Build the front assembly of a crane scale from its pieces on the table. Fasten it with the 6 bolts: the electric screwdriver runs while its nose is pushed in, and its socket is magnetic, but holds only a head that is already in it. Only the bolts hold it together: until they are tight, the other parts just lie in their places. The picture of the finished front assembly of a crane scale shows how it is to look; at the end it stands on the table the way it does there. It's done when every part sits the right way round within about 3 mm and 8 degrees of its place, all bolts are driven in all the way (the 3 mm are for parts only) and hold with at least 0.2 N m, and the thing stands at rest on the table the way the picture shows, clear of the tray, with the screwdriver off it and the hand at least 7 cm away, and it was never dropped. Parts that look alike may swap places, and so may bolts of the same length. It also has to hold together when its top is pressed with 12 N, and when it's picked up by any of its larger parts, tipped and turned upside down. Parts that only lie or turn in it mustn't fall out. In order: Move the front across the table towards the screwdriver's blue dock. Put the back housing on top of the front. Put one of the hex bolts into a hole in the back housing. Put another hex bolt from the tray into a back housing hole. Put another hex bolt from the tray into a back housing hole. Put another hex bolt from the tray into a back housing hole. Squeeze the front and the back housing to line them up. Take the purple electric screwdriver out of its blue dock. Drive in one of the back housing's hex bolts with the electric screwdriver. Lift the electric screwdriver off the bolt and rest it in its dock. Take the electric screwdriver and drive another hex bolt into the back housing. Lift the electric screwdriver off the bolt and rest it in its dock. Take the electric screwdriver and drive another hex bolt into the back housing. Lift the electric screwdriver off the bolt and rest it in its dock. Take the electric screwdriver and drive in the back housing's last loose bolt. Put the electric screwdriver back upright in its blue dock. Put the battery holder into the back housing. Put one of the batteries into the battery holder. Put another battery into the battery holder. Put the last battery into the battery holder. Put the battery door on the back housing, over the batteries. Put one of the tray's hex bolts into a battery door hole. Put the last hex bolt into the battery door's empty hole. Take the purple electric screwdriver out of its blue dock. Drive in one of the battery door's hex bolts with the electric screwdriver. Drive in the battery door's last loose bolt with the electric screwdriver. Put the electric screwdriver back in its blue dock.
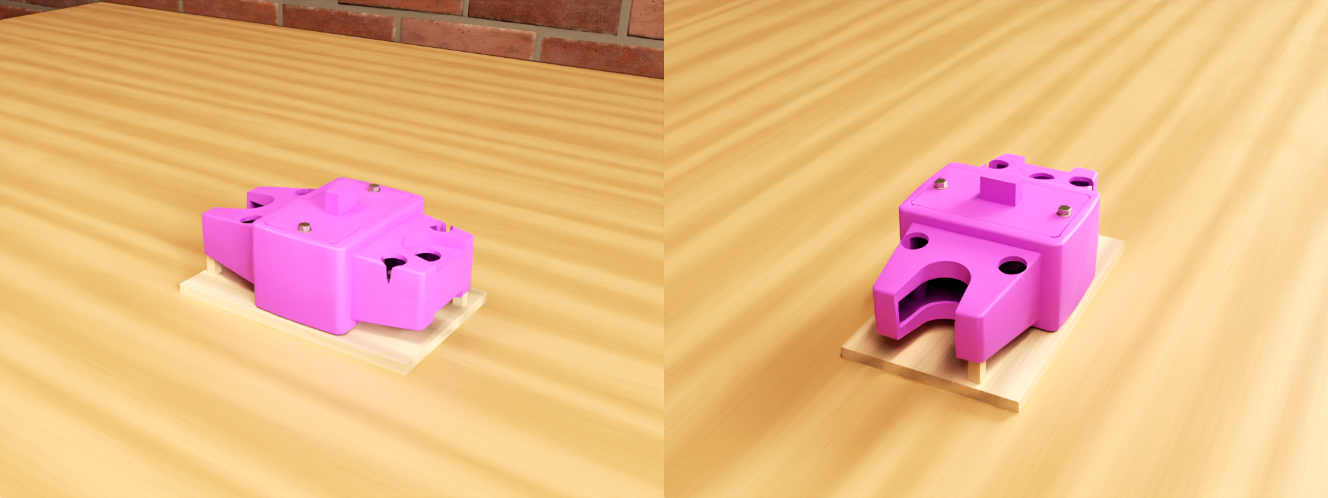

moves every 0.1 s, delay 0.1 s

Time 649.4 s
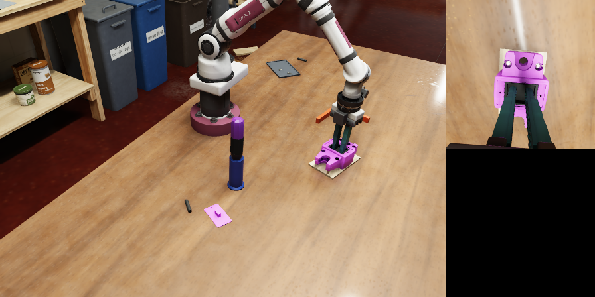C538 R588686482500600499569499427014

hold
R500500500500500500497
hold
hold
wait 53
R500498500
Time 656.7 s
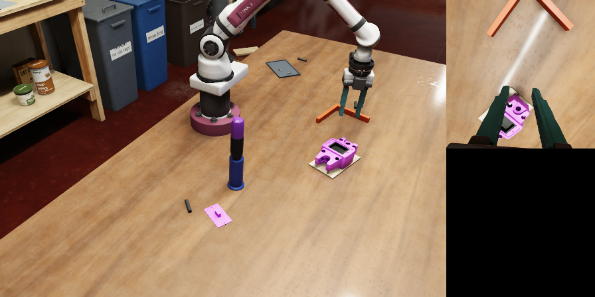C538 R603672511499600500600501493041

R510499525501482500504
R511499524501482499500
R511499524501481499503
R511500525501481500500
R511500525501482500504
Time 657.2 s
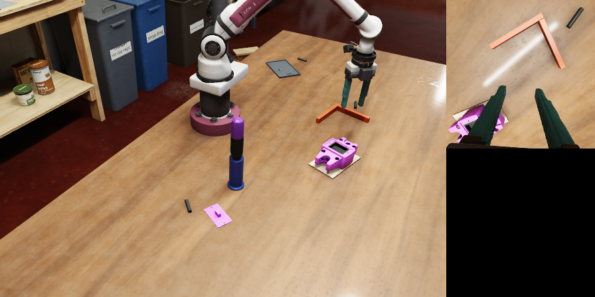C538 R609672525499600500596501528048

R511501524500482500500
R510501524500481500500
R511502524501481499500
R511503525501481499500
R511503525501482500500
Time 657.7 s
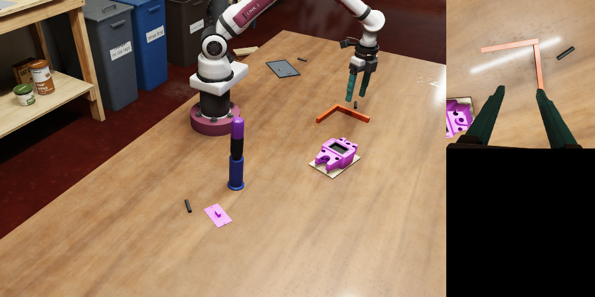C538 R615672539499600500581501559052

R511503525501482500505
R511504525501481499500
R511505525501481499500
R511505524501482500497
R511505524501482500500
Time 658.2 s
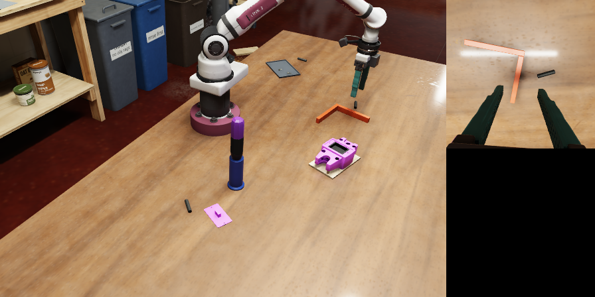C538 R621675553498600501556500583057

R511506524500481499500
R510509523500482499500
R508517520501485499500
R507524515501490499500
R504522508501495499500
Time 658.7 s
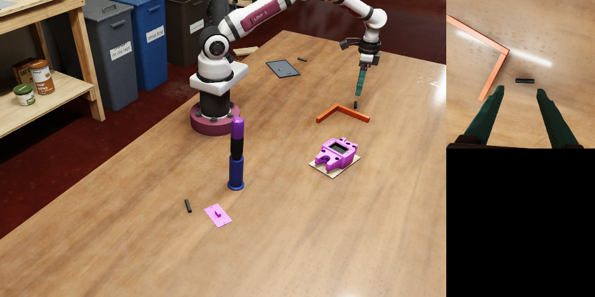C538 R625681565498600500528500596054

R502516502501498500500
R501508500
R500503500
hold
hold
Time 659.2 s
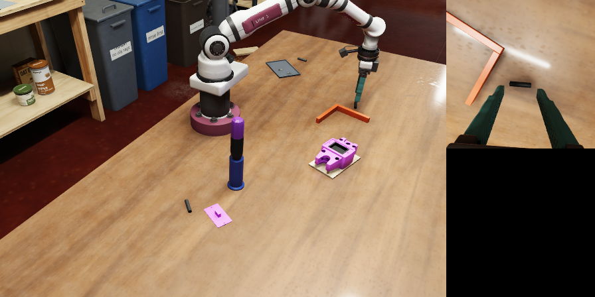C538 R626687567498600501525499597054

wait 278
R500501500
R500505500
R500510500
R500514500
R500515500
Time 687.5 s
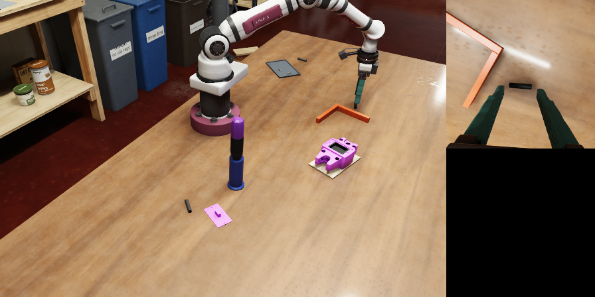C538 R626690567498600501525499597054

R501512500
R501508500499499499500
R500505500
R500502500500500500500
hold
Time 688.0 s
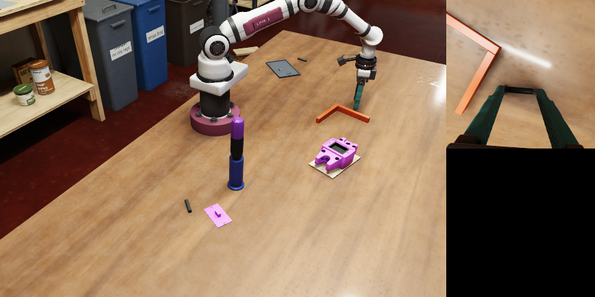C538 R626694567499600500524500597054

R500500500500500500480
hold
hold
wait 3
R500499500500500500490
hold
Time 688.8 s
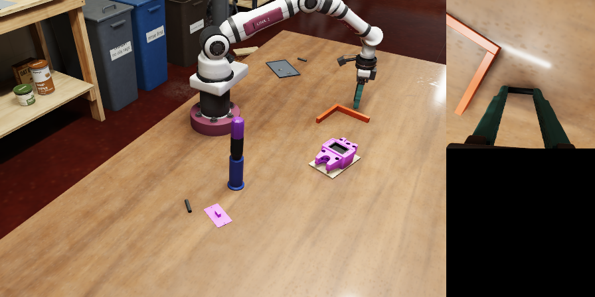C538 R626694567499600500525500597041

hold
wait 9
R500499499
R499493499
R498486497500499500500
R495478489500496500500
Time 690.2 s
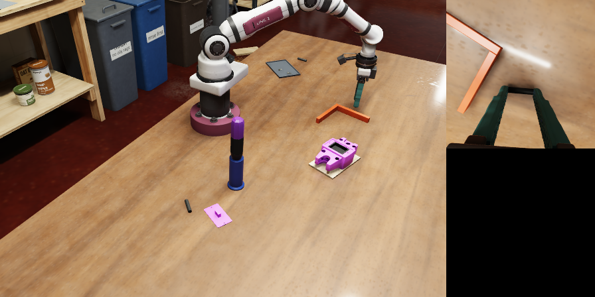C538 R626692566499600501524500597041

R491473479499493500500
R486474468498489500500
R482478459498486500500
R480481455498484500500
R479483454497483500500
